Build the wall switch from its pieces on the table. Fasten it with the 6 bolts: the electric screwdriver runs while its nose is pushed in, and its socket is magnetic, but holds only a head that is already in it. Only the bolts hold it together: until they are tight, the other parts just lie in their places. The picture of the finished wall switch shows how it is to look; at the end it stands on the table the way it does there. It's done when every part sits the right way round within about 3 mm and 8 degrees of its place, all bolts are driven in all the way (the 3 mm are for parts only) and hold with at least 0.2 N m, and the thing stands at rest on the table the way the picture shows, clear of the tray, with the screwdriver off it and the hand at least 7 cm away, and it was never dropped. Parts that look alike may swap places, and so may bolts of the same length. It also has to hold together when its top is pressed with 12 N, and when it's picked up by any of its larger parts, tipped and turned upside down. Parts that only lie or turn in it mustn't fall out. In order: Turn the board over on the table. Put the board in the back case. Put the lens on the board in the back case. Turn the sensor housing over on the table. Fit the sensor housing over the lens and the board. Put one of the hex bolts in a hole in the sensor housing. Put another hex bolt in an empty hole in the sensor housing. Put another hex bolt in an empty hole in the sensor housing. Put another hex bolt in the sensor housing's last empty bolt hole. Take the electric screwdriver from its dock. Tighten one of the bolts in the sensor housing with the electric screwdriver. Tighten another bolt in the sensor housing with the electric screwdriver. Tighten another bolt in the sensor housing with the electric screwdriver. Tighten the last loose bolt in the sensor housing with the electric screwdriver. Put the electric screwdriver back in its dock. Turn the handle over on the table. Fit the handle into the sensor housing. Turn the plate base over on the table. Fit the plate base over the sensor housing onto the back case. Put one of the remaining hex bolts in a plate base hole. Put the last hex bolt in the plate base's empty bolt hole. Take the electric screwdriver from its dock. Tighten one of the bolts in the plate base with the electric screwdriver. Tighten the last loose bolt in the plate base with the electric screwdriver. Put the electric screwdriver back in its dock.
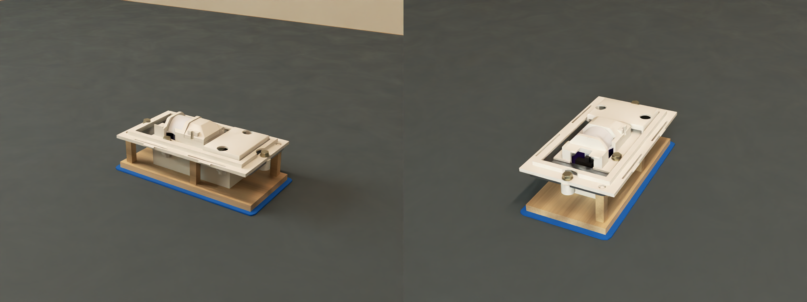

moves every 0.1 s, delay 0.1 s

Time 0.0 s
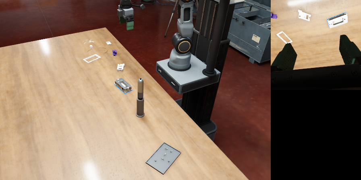C538 R486649599501600501543500410094e570603608

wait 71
R497502502500505500489
R491507506500513500500
R484513511500524500500
R478519516500535500500
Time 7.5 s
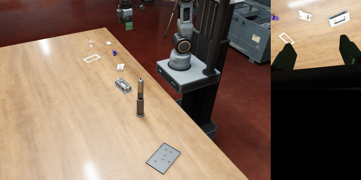C538 R485650600501600501535500406094e569603608

R475524521500543500500
R475525525501546500500
R478525526501545500500
R479527527501545500500
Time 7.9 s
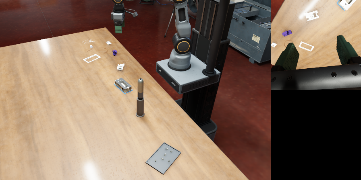C538 R474660610502600501470501405083e556604609

R480529528501546500500
R481529529501545500500
R483530529501545501500
R485531530501545501500
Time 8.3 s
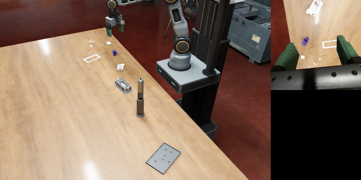C538 R466671620502600501422502437083e548607611

R487532532501546500500
R489533533501546500500
R490534533501546500500
R492534533501545501500
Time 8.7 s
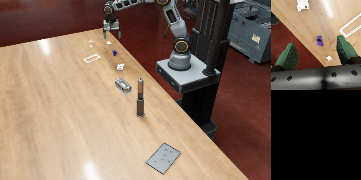C538 R461685633503600501400503499083e539611616

R494536534501546500500
R497536533501546500500
R500535532502546500500
R503534532502545500500
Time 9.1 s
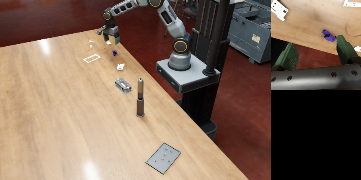C538 R458702649503600500427502568083e529618625

R504533531501543500500
R505532528501539500500
R504526523501531500500
R503518516501522500500
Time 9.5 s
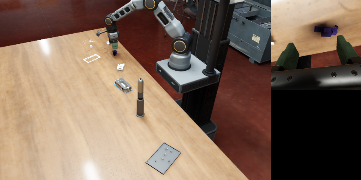C538 R460714660504600500473501596083e525623630

R502510509501513500500
hold
hold
hold
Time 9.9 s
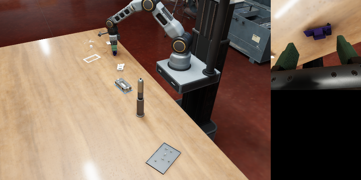C538 R461719665504600501495500600083e524626633

R500500500500500500500
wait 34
R499499500500500498505
R496495502500498490500
R494494503500497480500
R494499504501497471497
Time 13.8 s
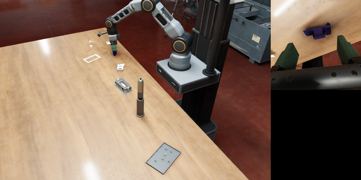C538 R460718665514599501493500600088e519631634

R495507503503498467500
R498512501503499472500
R501514499503500481500
R503508499502500490500
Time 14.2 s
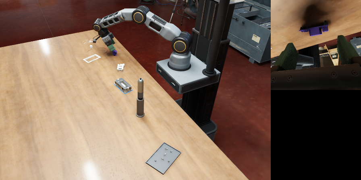C538 R458720666549587504491501600085e508648635

R501503499
hold
hold
hold
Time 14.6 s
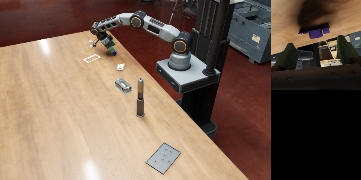C538 R458722666556582505491500600085e505654635

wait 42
R500506500500500501500
R500514499500499502500
R500518499
R499517500
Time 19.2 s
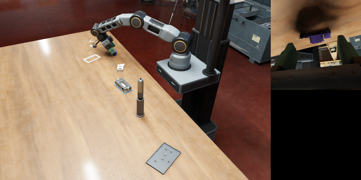C538 R458726666555583506490499600085e505654635

R499512500
hold
R500501500
hold
hold
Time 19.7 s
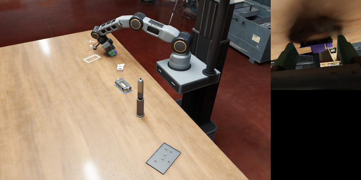C538 R458730666555583506490499600085e504657635

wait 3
R500501501
hold
R500502501
R500502500
R500503500
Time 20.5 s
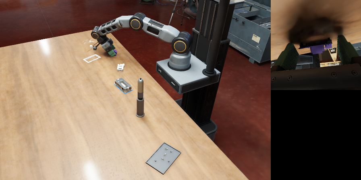C538 R458731666555583506490499600085e504657636

hold
R500500500
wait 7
R500499499
R500498499500500500497
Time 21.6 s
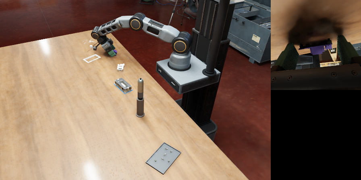C538 R458731666555583506490499600085e504657636

hold
hold
R500500500500500500508
hold
